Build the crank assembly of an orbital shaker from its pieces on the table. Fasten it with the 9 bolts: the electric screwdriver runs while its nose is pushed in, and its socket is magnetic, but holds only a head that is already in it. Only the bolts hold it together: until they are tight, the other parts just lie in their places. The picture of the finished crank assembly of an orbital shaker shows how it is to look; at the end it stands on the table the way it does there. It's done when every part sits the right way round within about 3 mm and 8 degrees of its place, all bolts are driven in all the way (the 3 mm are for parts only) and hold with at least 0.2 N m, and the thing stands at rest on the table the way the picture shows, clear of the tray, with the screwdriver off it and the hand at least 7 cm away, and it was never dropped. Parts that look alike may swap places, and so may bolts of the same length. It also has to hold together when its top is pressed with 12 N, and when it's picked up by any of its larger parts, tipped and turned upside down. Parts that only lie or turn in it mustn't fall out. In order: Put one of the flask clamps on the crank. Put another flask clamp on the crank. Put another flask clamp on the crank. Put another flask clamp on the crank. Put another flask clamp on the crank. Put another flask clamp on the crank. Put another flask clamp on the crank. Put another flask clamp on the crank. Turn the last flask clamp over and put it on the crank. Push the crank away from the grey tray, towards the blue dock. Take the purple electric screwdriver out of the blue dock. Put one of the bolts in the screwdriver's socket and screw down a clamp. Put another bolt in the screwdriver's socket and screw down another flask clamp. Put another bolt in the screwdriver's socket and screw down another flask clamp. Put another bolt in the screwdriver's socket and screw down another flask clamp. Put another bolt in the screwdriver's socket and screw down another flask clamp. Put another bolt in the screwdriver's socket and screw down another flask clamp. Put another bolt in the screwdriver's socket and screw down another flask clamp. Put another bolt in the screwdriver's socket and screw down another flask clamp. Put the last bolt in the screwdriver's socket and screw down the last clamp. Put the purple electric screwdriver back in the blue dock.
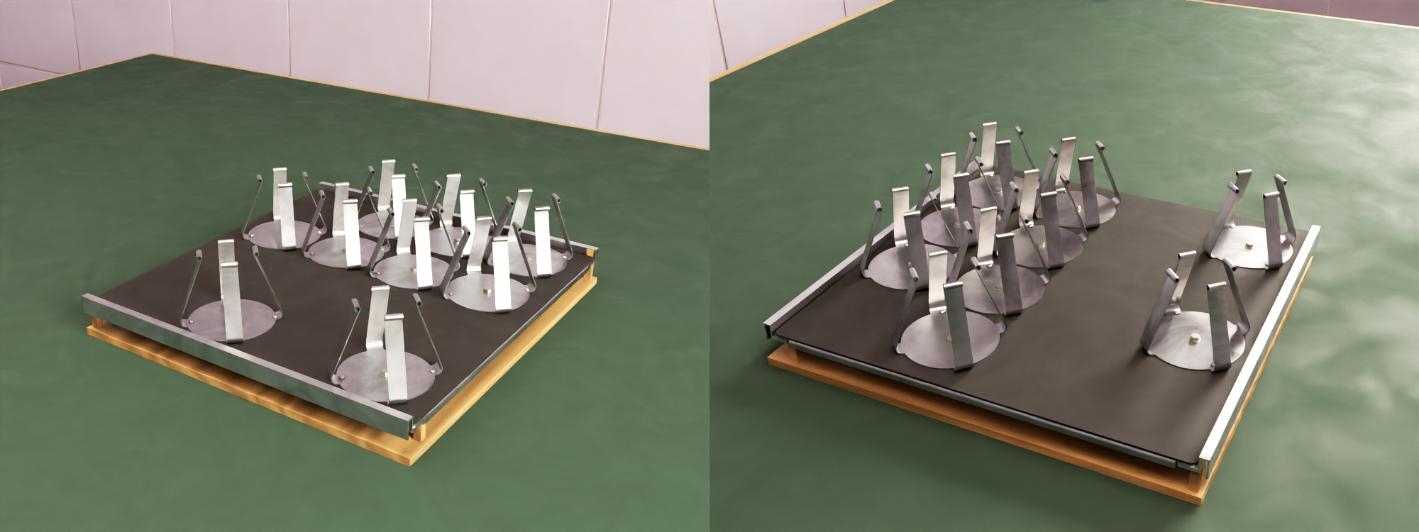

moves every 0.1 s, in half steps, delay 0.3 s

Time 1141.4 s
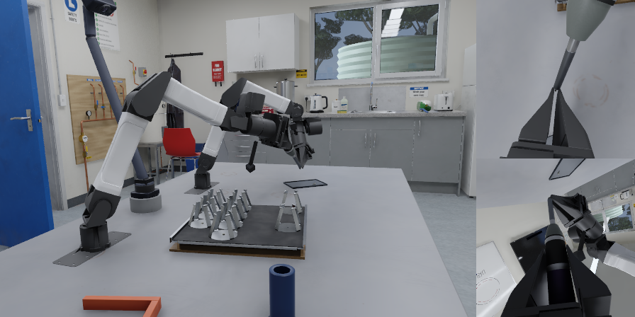C510 R540541542572519567435486574033 L555564559506578438413534534015

hold
R506470504 L502502499500500500500
R503468503 L509512507501500497500
R500464500507498491500 L517518517503500497500
R492458497 L525526524504500494500
R491450484506500493500 L526514526
R501442465504504494500 L518494523
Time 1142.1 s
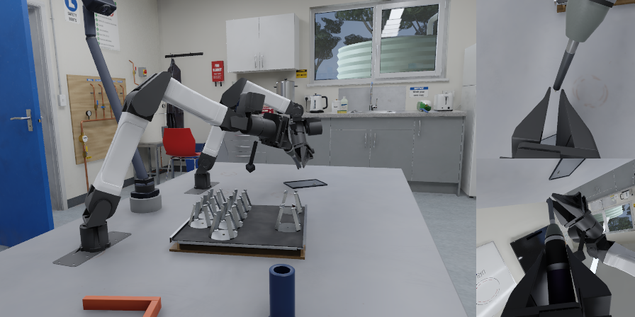C510 R540541542572519567435486575033 L556565559506578438412534534016

R518442437498512501500 L510464515503502497500
R537454405491522510500 L500436506500500500500
R546466378484528519500 L494420500501502504500
R545480359478532526500 L490414502503504503500
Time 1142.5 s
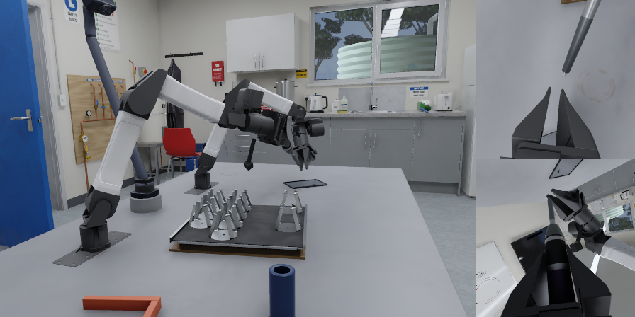C510 R540538539573519566436485575033 L559566563509578439413536534016

R531496347475536534500 L496436512513514499496
R515506343473536539500 L506480532527530491500
R496514340472536543500 L519536553542548485500
R481516340473534545500 L530582574556564478500
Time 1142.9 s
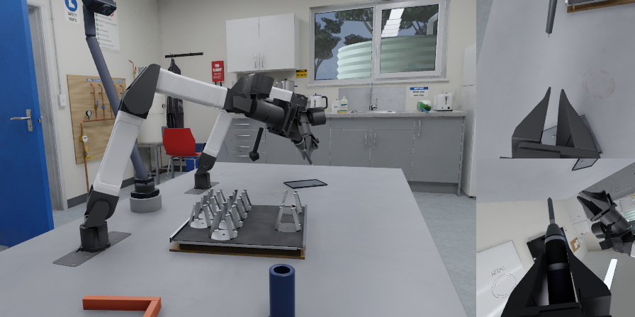C510 R547532522579529554448485584033 L562554563511578439414539534016

R466514341474532547500 L536610591565578474500
R453510344474532549500 L539620603569588474500
R436506347476530548500 L538620612571594478500
R416502349477530550500 L532616618572598486500
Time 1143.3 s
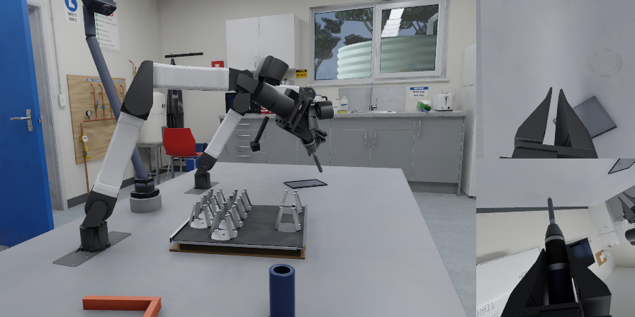C510 R549531498580548535466488593033 L567556568509586450426539555012

R403506360479526549500 L524604613565590491500
R400512379482524546500 L514590600557576497500
R412524404483518539500 L508566579542558498500
R435536434488512529500
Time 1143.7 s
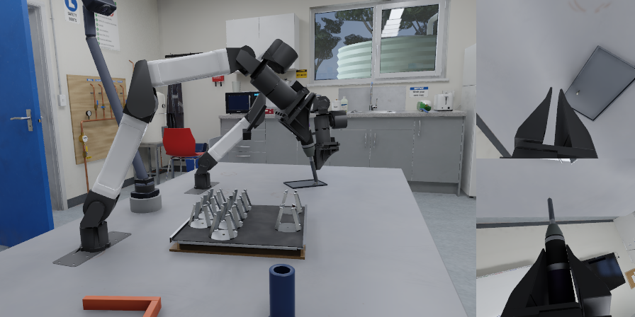C510 R543530476573566517484492598033 L576574581505597476459524588012

R459542458491506514500 L508520531515522494500
R485548478 L507510517509512494500
R504548490
R523538497
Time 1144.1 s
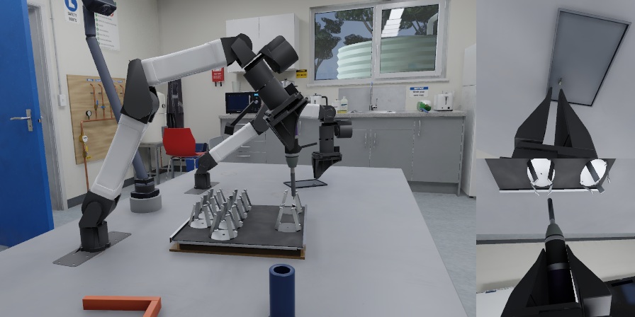C510 R530534461559581506495497600033 L577583591502600495485506599012

R532524498
R534508499
R532496500
hold
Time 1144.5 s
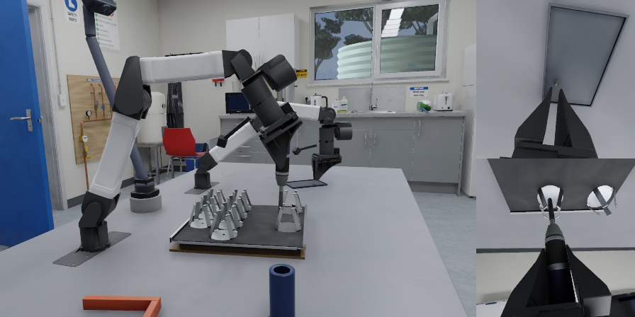C510 R526545460553585504496497600033 L577584593503600497487504599012

R525484497497500486500
hold
R518482497
hold
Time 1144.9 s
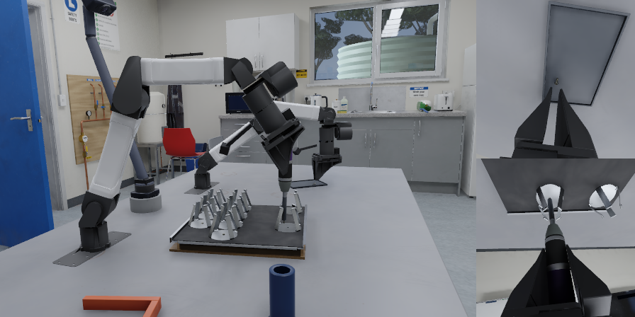C510 R528548460555584504496498600033 L577585593503600497487504599012

hold
hold
hold
hold
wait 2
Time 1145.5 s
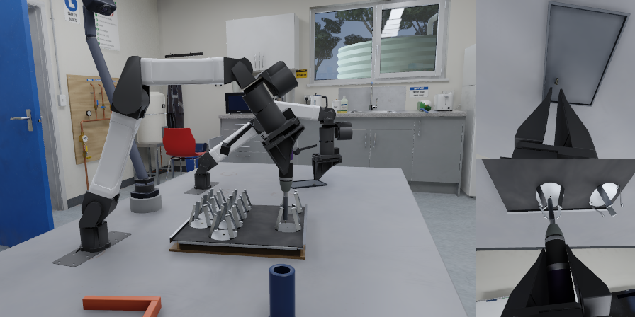C510 R528547460555583504496498600033 L577585593503600497487504599012

hold
hold
hold
hold
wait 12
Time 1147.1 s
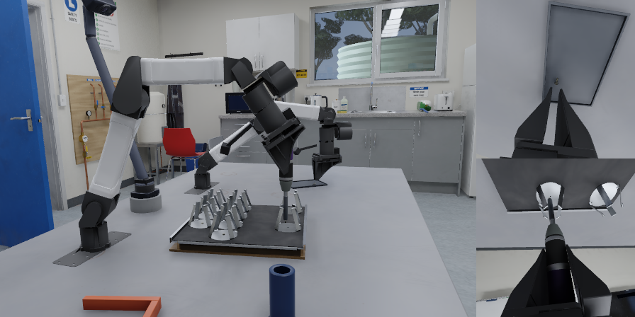C510 R528547460555583504496498600033 L577584593503600497488504599012

hold
hold
hold
hold
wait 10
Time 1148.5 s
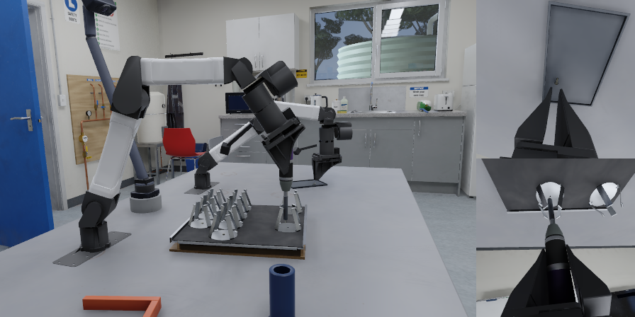C510 R528547460555583504496498600033 L577584593503600497488504599012

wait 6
R516486498
R522488500
R525490503
R529492503
R530496505
R526498500
R523500497
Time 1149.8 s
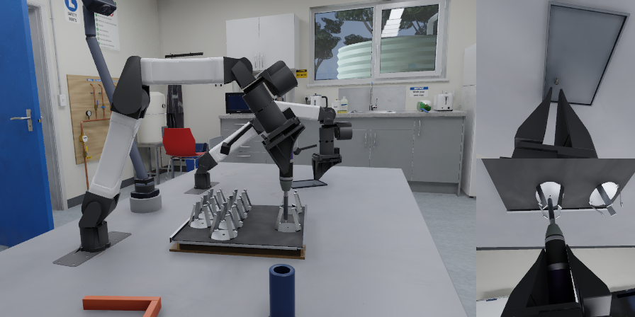C510 R528547460556583504496498600033 L577584593503600497488504599012

hold
R517496495
hold
hold
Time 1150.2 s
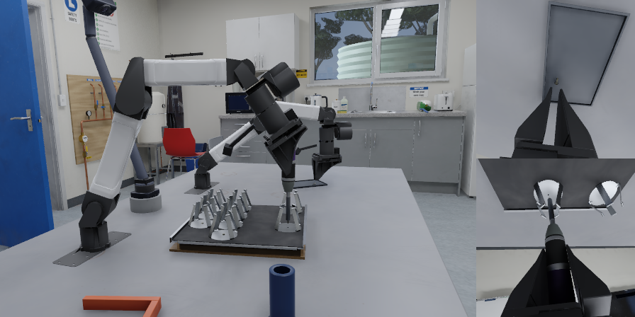C510 R530548461556583504495498600033 L577584593503600497488504599012

hold
hold
hold
hold
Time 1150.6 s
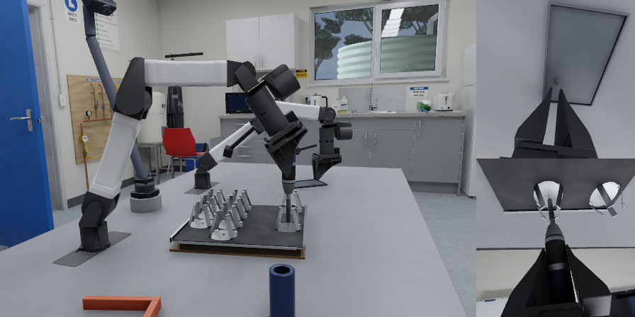C510 R530549461555583504496498600033 L577584593503600497488504599012

hold
hold
hold
hold
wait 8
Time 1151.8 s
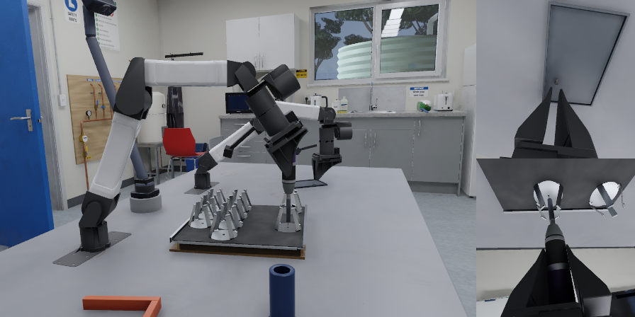C510 R530549461555583504496498600033 L577584593503600497488504599012

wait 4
R516492496
R516494496
R516496496
R516496498
R517494500
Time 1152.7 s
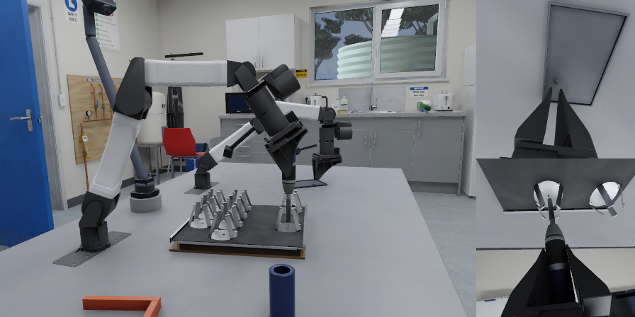C510 R530549461555583504496498600033 L577584593503600497488504599012

R515496500
R515498500
R513498499
hold
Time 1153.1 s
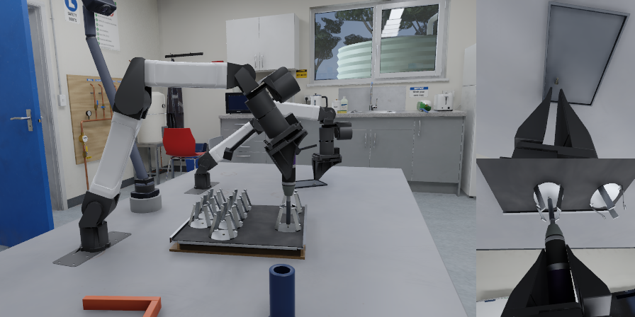C510 R530551461556583504496498600033 L577584593503600497488504599012

hold
hold
hold
hold
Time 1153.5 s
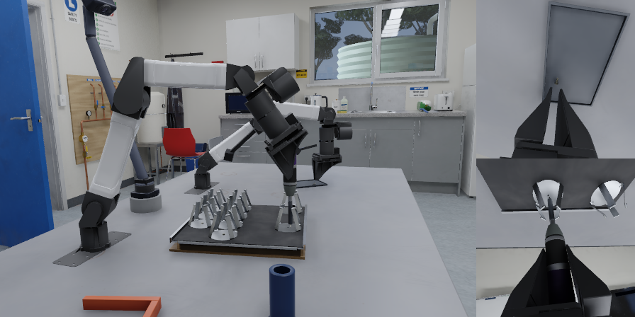C510 R530551461557582504495498600033 L577584593503600497488504599012

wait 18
R510494498
R510488498
R510484498
R507480497
R507482497
hold
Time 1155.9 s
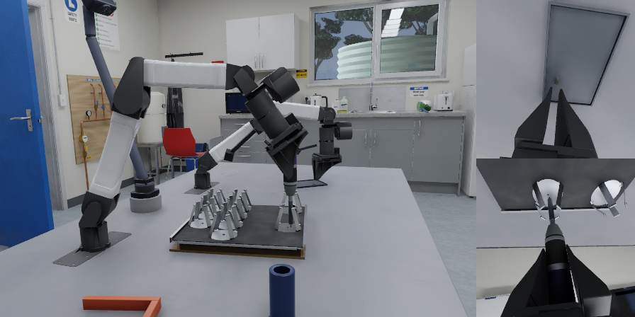C510 R531551461557582504495498600033 L577584593503600497488504599012

R506492498
hold
hold
hold
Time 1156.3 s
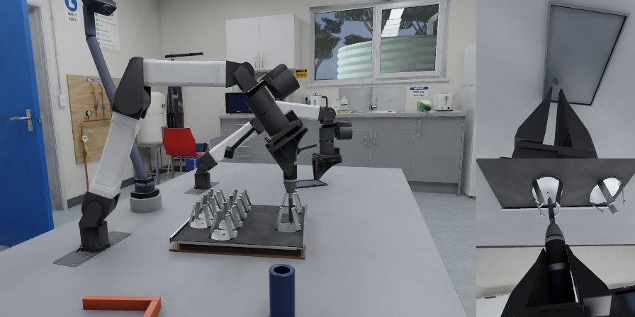C510 R531549461557582504495498600033 L577584593503600497488504599012

hold
hold
hold
hold
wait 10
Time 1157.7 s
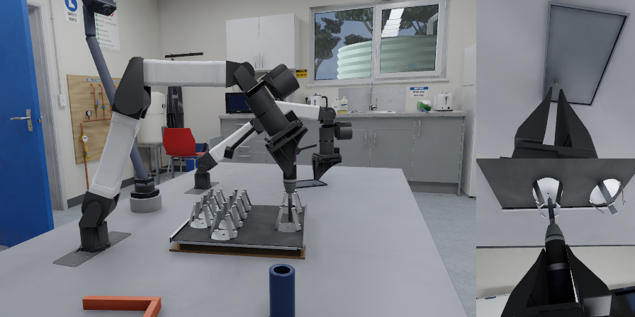C510 R530549461557582504495498600033 L577584593503600497488504599012

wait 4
R507494497
R506496493
R503498490
hold
R506490493
hold
hold
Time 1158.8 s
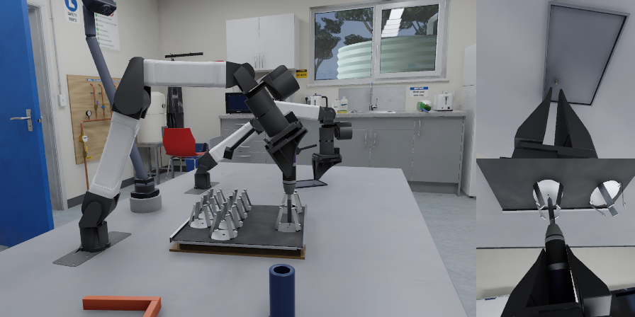C510 R530550460556583504496498600033 L577584593503600497488504599012

hold
hold
hold
hold
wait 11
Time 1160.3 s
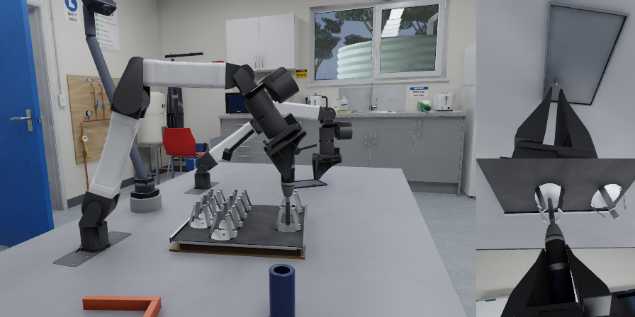C510 R529551460556583503496498600033 L577584593503600497488504599012

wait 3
R512482497
R513478499
R513474499
R511470500
R508476499
R507482497
hold
R507492497
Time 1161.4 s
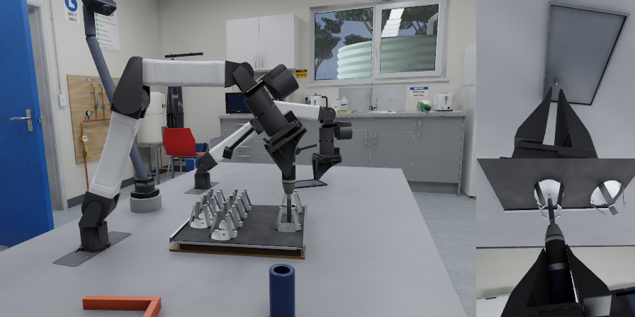C510 R530549460557582504496499600033 L577584593503600497488504599012

hold
hold
hold
hold
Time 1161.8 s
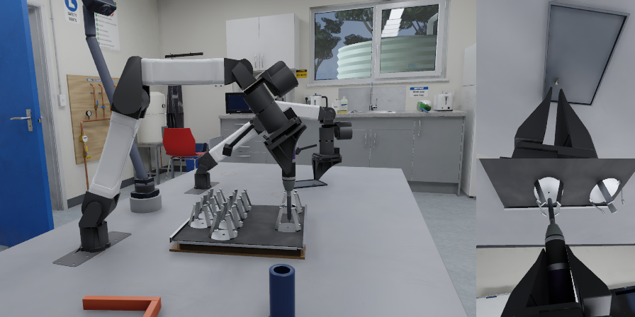C510 R530547460557582504496499600033 L577584593503600497488504599012

hold
hold
hold
hold
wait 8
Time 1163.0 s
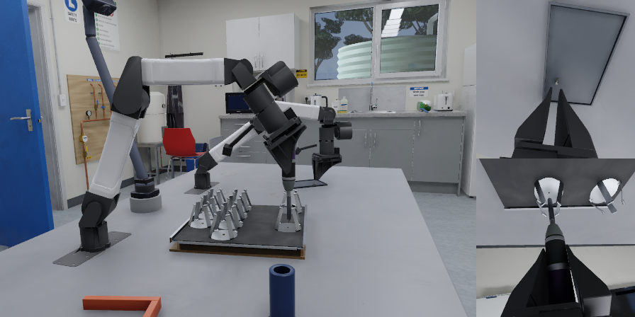C510 R530547460557582504496499600033 L577584593503600497488504599012

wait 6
R508494499
R509498501
R510500503
R510502503
hold
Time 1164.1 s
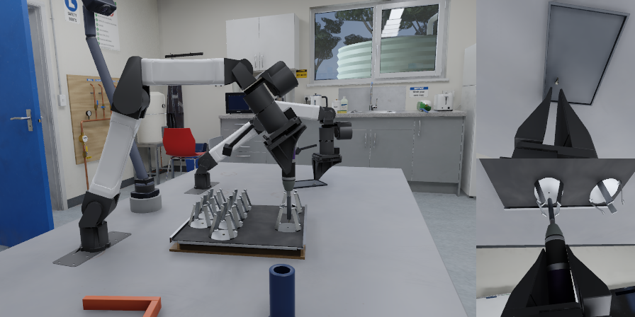C510 R530547460557582504496499600033 L577584593503600497488504599012

R515496500
hold
hold
hold
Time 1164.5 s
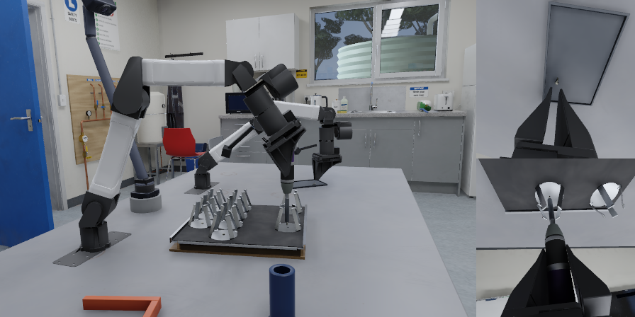C510 R529549461555583504495499600033 L577584593503600497488504599012

hold
hold
hold
hold
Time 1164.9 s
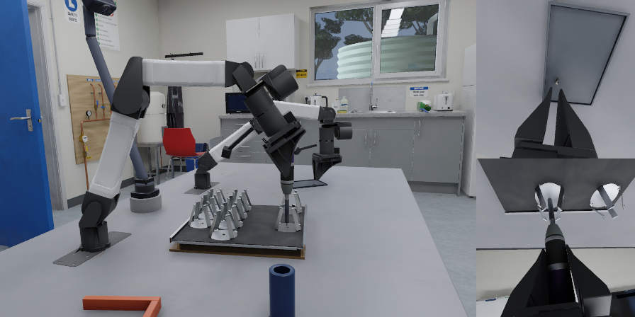C510 R529550461556583504495499600033 L577584593503600497488504599012

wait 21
R520490496
R523492497
hold
R523492497
hold
hold
hold
hold
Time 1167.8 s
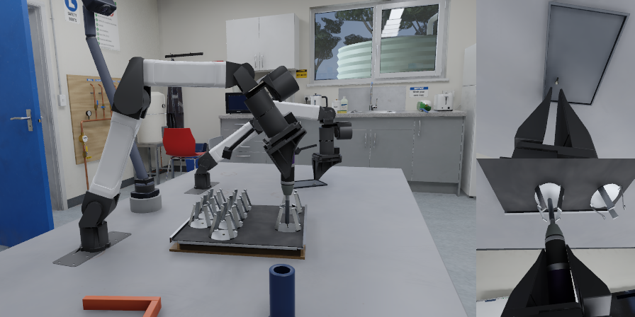C510 R529550461555583504496499600033 L577584593503600497488504599012

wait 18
R518490497
R518492497
R516498498
R517500500
R516500498
hold
hold
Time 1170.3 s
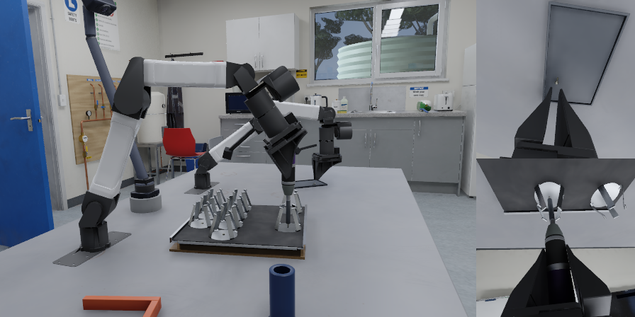C510 R530551460556583504496499600033 L577584593503600497488504599012

hold
hold
hold
hold
